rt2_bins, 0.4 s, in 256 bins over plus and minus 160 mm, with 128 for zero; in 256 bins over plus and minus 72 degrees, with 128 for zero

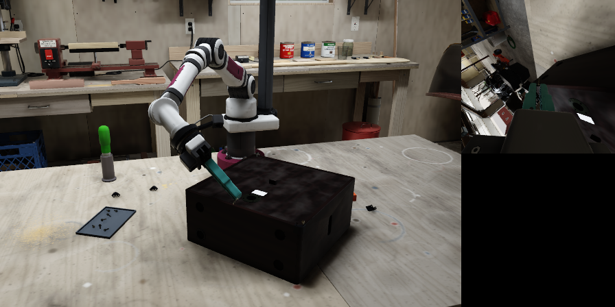R 584 -183 184, 63 50 -59, -75 18 -64, 6. Camera 1333 -389 553, -91 24 -34, 26 97 0

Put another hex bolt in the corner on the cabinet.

0 166 181 127 176 153 114 255
